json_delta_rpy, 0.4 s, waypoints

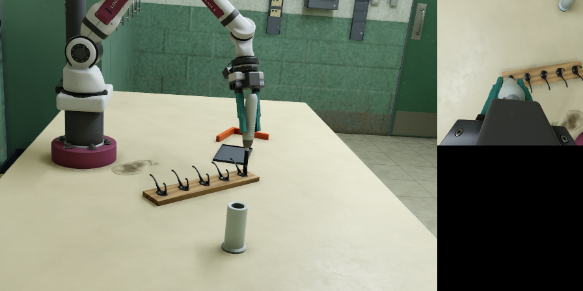R 428 -99 901, 13 -33 -94, -93 -38 0, 30. Camera 238 -1351 1252, 9 95 -31, 99 -7 8

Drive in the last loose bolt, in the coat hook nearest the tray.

{"arm": {"position": {"x": 0.1, "y": 0.9, "z": -3.6}, "rotation": {"roll": 0.3, "pitch": -0.1, "yaw": -0.1}, "grip": 0.00}}
